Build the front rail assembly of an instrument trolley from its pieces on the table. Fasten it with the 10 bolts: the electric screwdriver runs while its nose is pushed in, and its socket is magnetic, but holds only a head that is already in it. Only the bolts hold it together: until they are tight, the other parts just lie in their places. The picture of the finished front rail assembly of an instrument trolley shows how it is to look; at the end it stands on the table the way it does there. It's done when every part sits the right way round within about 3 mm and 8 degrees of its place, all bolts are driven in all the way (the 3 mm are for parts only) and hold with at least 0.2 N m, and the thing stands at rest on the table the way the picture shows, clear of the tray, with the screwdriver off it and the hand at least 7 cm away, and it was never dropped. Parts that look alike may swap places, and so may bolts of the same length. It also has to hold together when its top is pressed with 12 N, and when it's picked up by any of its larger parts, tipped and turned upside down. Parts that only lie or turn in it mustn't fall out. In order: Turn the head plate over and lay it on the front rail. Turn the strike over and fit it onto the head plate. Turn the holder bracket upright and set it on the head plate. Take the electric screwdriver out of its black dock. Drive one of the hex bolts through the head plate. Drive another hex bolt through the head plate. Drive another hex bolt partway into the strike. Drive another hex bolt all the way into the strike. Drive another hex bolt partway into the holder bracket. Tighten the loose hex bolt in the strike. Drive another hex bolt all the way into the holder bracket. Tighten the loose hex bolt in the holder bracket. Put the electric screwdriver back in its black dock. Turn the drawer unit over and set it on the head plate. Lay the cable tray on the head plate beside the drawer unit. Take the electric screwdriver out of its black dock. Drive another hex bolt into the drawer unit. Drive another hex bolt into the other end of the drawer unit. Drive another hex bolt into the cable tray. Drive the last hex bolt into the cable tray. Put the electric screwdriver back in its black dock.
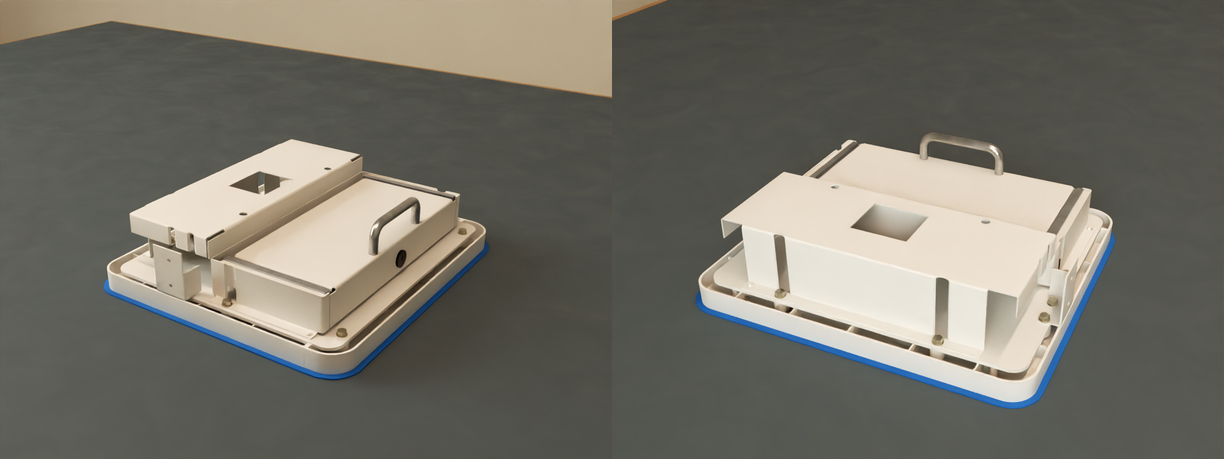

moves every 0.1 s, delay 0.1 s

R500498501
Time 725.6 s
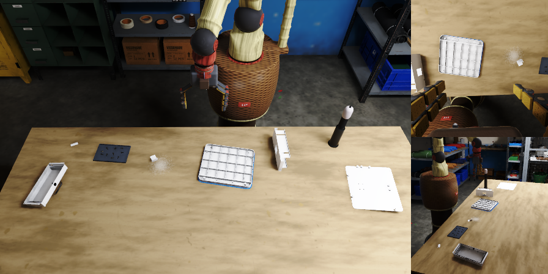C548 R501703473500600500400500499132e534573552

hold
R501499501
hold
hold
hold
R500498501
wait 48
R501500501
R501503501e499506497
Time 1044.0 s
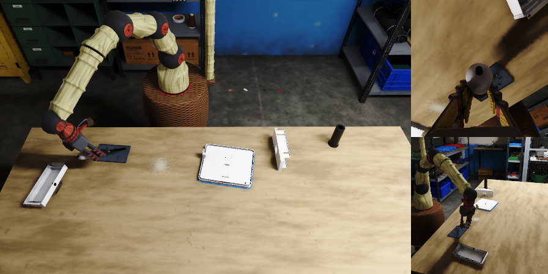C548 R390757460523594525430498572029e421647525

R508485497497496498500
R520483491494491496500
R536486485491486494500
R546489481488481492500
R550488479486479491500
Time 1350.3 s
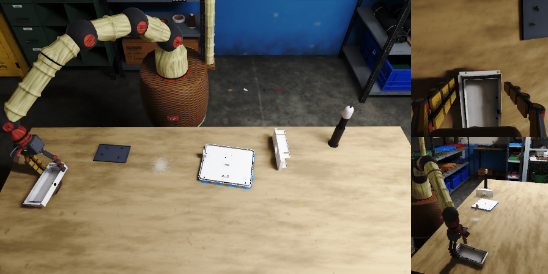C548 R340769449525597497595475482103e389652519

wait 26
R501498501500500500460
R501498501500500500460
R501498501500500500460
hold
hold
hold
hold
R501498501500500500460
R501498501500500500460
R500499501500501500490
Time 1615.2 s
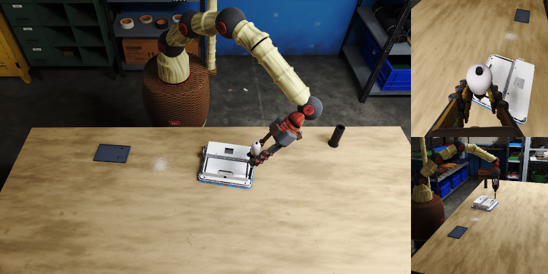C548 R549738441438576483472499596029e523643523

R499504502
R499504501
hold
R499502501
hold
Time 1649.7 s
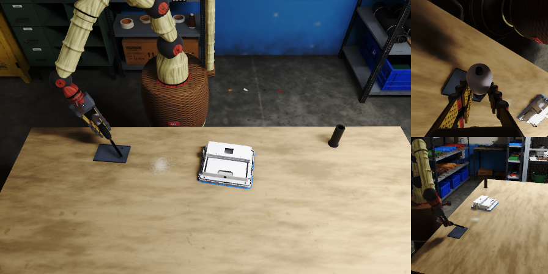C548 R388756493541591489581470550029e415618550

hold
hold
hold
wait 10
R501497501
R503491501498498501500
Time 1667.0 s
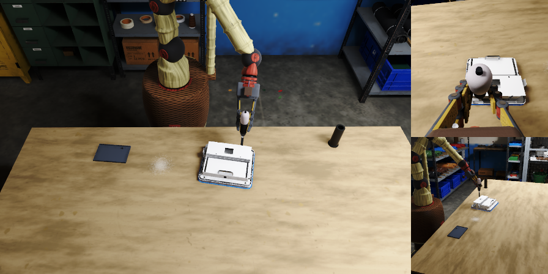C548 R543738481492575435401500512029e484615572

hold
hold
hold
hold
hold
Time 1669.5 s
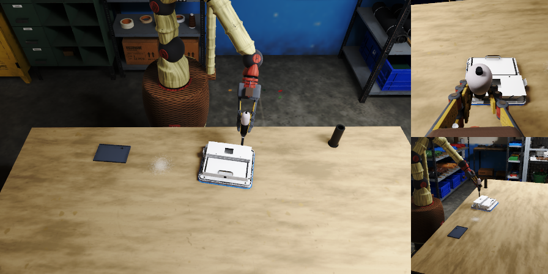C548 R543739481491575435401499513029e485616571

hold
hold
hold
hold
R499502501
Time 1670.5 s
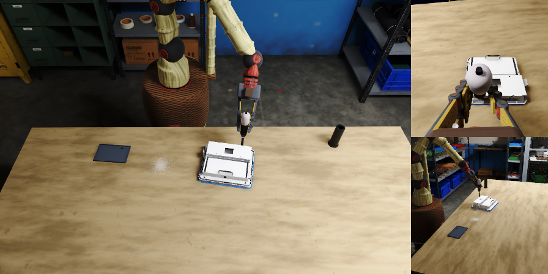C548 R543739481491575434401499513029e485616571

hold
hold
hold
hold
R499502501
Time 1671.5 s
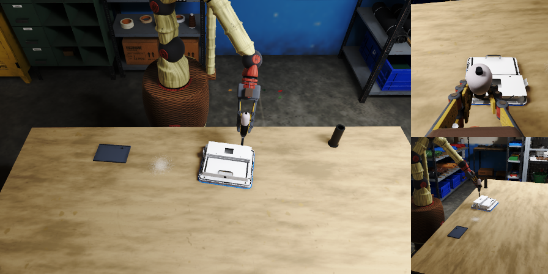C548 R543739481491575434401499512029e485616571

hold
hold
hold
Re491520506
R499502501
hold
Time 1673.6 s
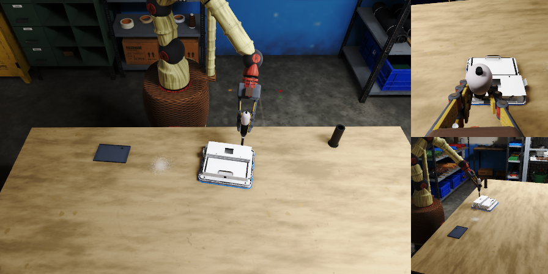C548 R543739481491575434401499513029e482620574

R500488503
hold
hold
R499498501
hold
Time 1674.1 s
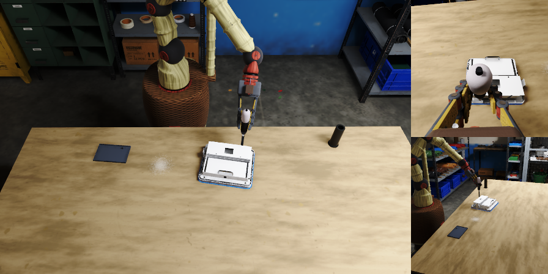C548 R543736482491575435401499513029e481619574

hold
hold
hold
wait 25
R499491502
R499480502
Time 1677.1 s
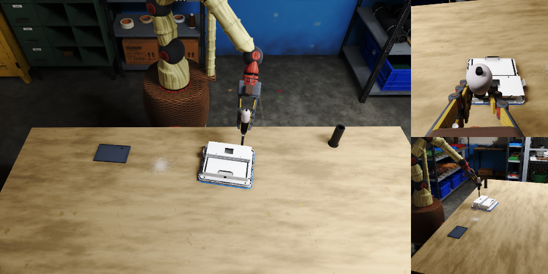C548 R543736482491575435401499513029e480619575

R490474502501497500500
R475475501502494501500
R460481499503491501500
R452487497504488501500
R448493497505487501500
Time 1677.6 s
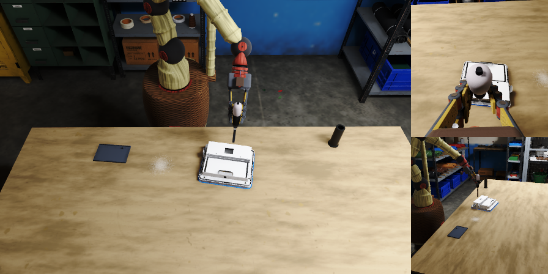C548 R531726482497578437400498502029e468615582

R447496497504487501500
R451498497503488502500
R456498499503489502500
R459499500502490502500
R463498500501491501500
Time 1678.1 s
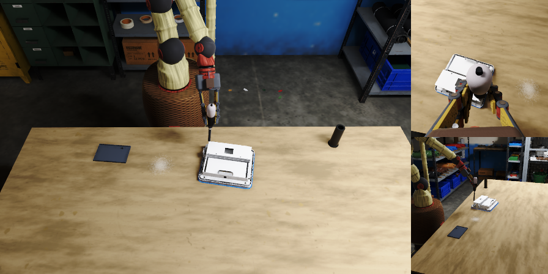C548 R506725480511582444403498478029e457610594

R467498500501492501500
R469498500501493501500
R469498501501493501500
R467498502501492501500e504505508
R466498503501491501500e505511510
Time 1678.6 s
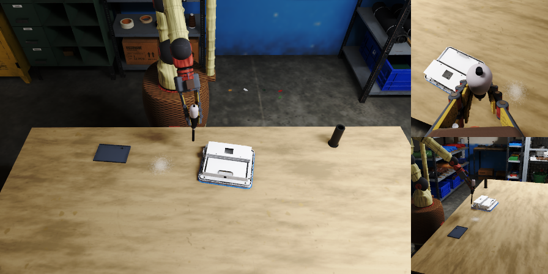C548 R489726480518583448407498464029e457607599

R465498503501491500500e507515509
R459497502500490500500
R451497502500488500500e510509493
R445498501500486500500
R442502502500486500500
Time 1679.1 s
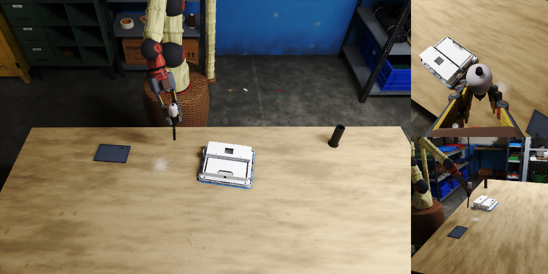C548 R468725481530583454416500446029e461613602

R442502503499486500500
R443503505499486499500e486504464
R444504505499486499500
R444505505499486499500
R443506506498486499500
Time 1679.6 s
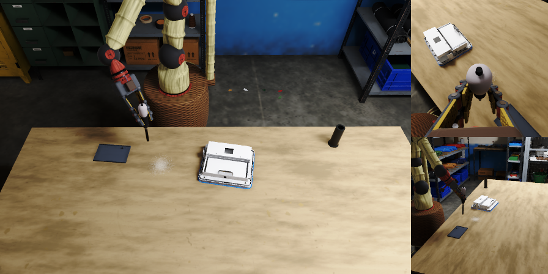C548 R438727482544581461433500426029e457615585

R443510507498487499500
R448511508498488498500
R454510508498489498500
R469512505499492499500
R485516503500496501500
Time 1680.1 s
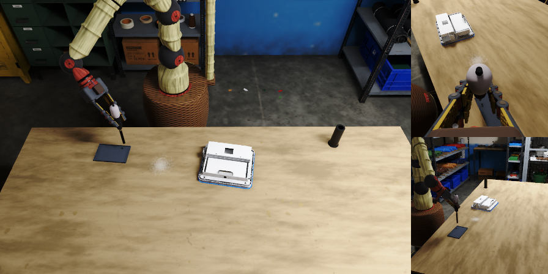C548 R410732485555577468451499413029e437619567

R498513502500498501500
R502505502
hold
hold
hold
hold
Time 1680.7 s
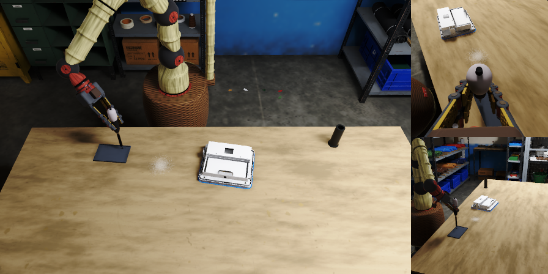C548 R408737485556577470453499412029e432622564

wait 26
R500499501
R501501500
R501502500
R501503501
R501502501
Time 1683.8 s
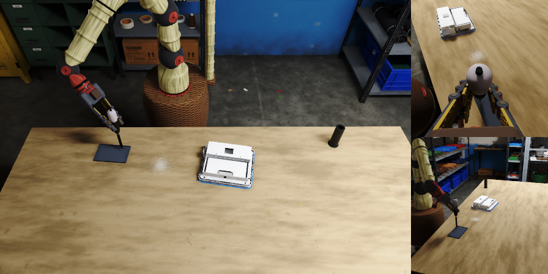C548 R408738485556577470453499412029e432622563

R501501501
R501500501
R501501501
R501501501
R501500501
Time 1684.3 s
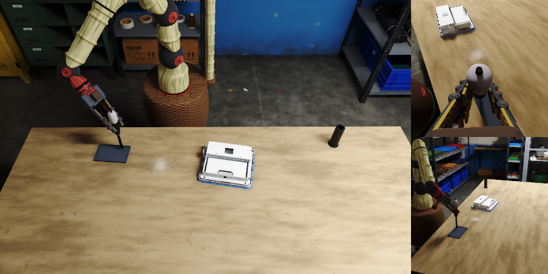C548 R408740485556577470453499412029e431623562

R501500501
R501498501
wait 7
R500498502
R499498502500501500500
R497498501500502500500
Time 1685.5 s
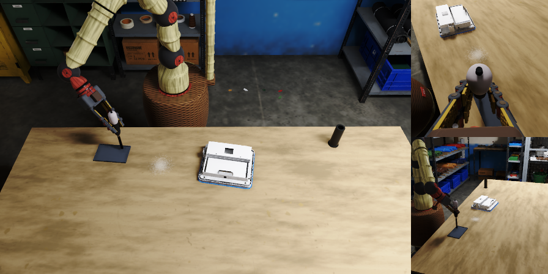C548 R408740485556577470453499412029e431623562

R495499501500504501500
R492499501501506501500
R489498502501508501500
R488499502500509501500
R487499501500509501500
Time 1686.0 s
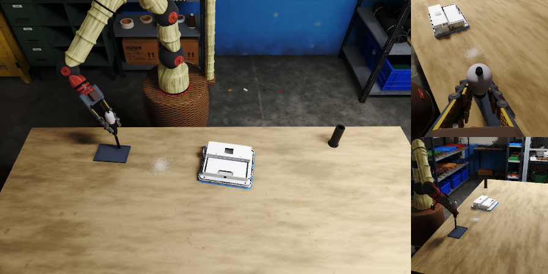C548 R404740485552578466446500416029e430623563

R487498502500509501500
R486498502501509501500
R486498502500509501500
R486498502500509501500
R486498503500509500500
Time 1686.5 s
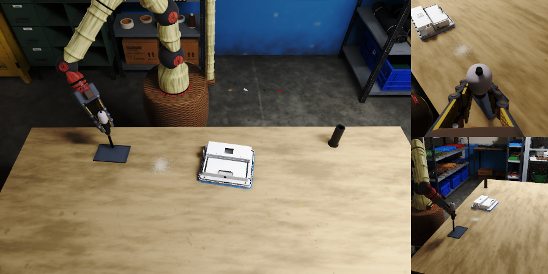C548 R396740485546578458432499426029e430622566

R487498503500509500500
R486498503499509500500
R486498503499509500500
R486498504499509500500
R487498503499508500500
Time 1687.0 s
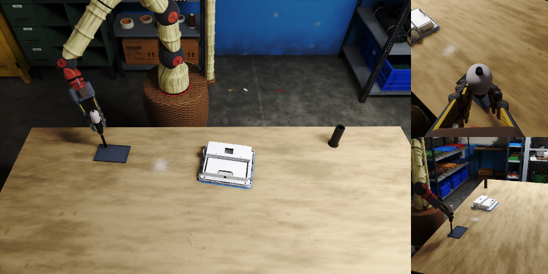C548 R388740486538578450421499439029e430622568

R492498502499505500500
R498498501500502500500
hold
hold
Re502506501
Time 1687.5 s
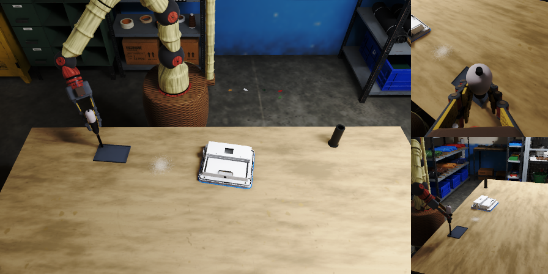C548 R385740487534577447416499445029e430622569

hold
hold
hold
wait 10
R500498502
R499498503500502500500
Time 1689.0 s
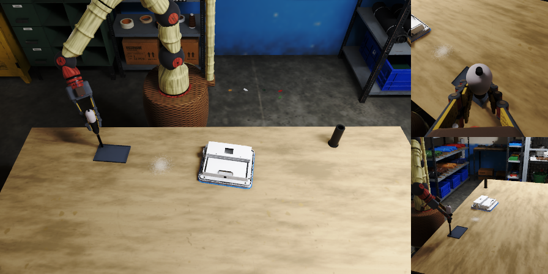C548 R385740487534577447416499445029e430623570

R499498504500503500500
R499498504500503500500
R498498504500503500500
R497498504500504500500
R498498504500503501500
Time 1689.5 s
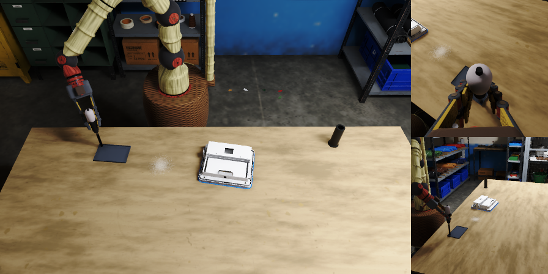C548 R384740488532577445414500449029e431623571

R500498503500502501500
hold
hold
hold
hold
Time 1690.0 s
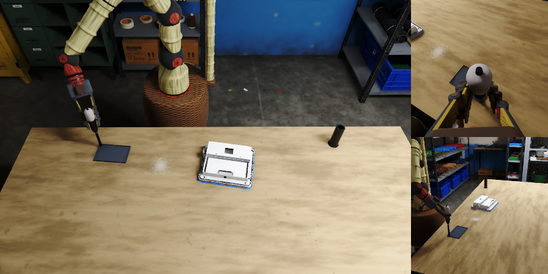C548 R383740489530577444412499452029e432623572

hold
hold
hold
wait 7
R501496500
R502491499501500501500
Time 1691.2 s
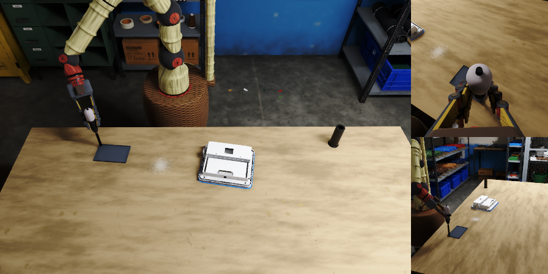C548 R383740489530577444412499452029e432623572

R508491493505500505500
R516495485512499510500
R524502476518499514500
R527506469522500518500
R528511467524500520500
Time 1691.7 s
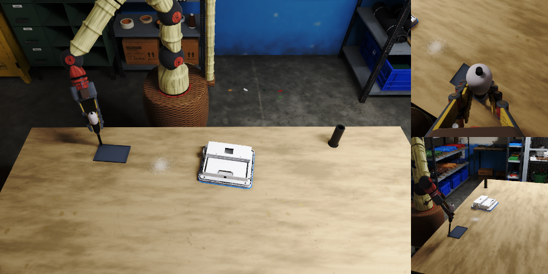C548 R389740483519589458413496451029e439620570

R527515467524499520500
R524520469524499520500
R521523473524499520500
R518523479521499518500
R513518486516499513500
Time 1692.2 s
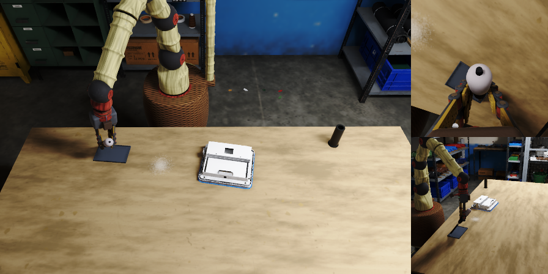C548 R401749466483598502417487445029e444625547

R508511494510500508500
R503503499
hold
R500497502500500500500
hold
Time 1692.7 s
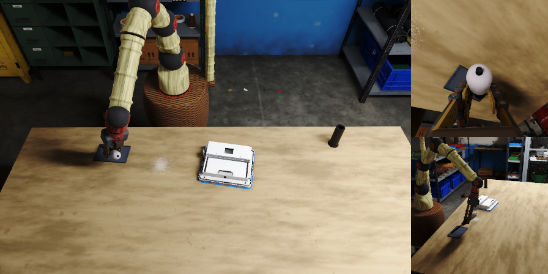C548 R405755462469593518420484443029e447631533

hold
R500498500
hold
hold
hold
hold
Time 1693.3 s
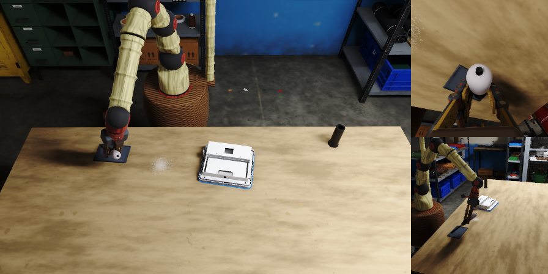C548 R405755462469593518420484442029e446632533

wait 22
R500498501
R500500503
R499501504
R499501505
R499501505
R499501504
R499501503
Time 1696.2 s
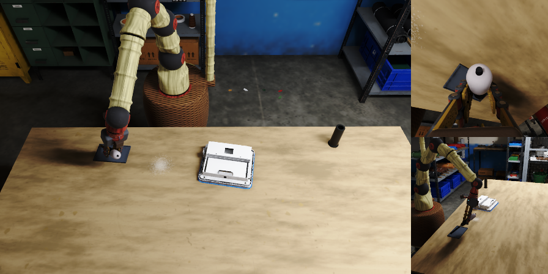C548 R404757463469593518420484442029e446632533

R499501503
R500501503
hold
R501499501
R501500501
